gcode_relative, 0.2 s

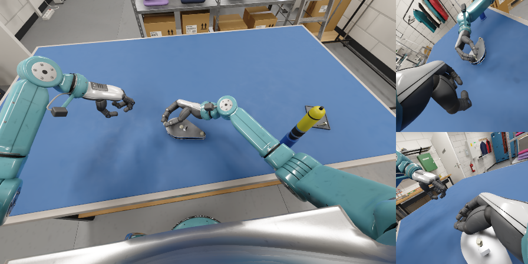R 503 56 828, -38 84 -39, 91 42 0, 5, tips 16 37 124, 21 58 125, 4 58 125. L 536 203 863, 0 0 -100, -35 93 0, 9, tips 17 -30 107, 18 -64 108, 7 -44 74. Base. Head -8 58. Camera 157 -10 1296, 52 -7 -85, -14 -99 0

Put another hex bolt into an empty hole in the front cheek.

T1 G91 G1 X1.0 Y0.1 Z-1.0 A1.6 B0.7 C0.0 S0.0
T2 G91 G1 X0.0 Y0.0 Z0.0 A0.0 B0.0 C0.0 S9.2
